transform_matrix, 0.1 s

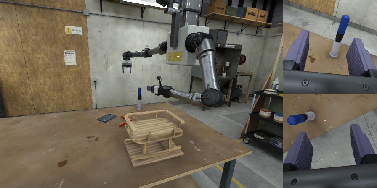R 400 -376 400, 11 40 -91, 96 -26 0, 60. L 257 -44 288, 37 -93 0, -93 -37 0, 60. Base. Camera 688 977 519, -31 -92 -25, -95 31 3
right matrix: 0.239 0.965 0.112 0.400 0.876 -0.264 0.404 -0.376 0.419 0.001 -0.908 0.400; gripper: 0.060
left matrix: -0.001 -0.930 0.368 0.257 -0.002 -0.368 -0.930 -0.044 1.000 -0.001 -0.002 0.288; gripper: 0.060
base: 0.000 0.000 0.000

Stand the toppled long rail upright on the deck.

right matrix: 0.239 0.965 0.112 0.400 0.876 -0.264 0.405 -0.375 0.420 0.002 -0.908 0.400
left matrix: 0.000 -0.930 0.368 0.257 -0.004 -0.368 -0.930 -0.044 1.000 -0.001 -0.003 0.289
base: -0.002 0.059 0.024
